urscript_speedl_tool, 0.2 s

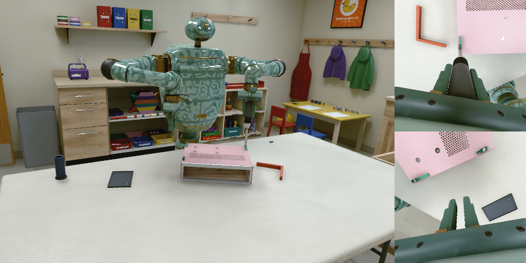R -101 386 1286, 1 100 0, -20 0 -98, 14. L 262 337 1386, 0 100 -1, -96 1 29, 33. Base. Camera 600, 1 30 95, 100 -4 0

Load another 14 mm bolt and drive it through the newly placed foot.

speedl(in_tool([0.000, 0.000, 0.000, 0.00, 0.00, 0.00]), a=5) # right
rq_move(221) # right
speedl(in_tool([-0.001, -0.002, 0.004, 0.00, 0.00, 0.00]), a=5) # left
rq_move(255) # left
set_base([0.000, 0.000, 0.00])
